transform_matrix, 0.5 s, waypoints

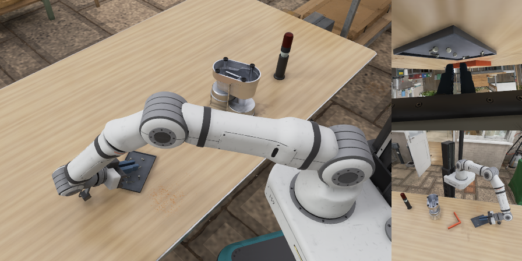R 517 -311 795, -77 -40 -50, 46 -89 0, 10. Base. Camera 508 372 1679, -19 -65 -74, -96 27 1
matrix: 0.443 0.463 -0.767 0.517 0.231 -0.886 -0.402 -0.311 -0.866 0.001 -0.500 0.795; gripper: 0.010
base: 0.000 0.000 0.000

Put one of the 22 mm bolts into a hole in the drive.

matrix: 0.451 0.463 -0.763 0.515 0.229 -0.886 -0.403 -0.311 -0.863 0.007 -0.505 0.776
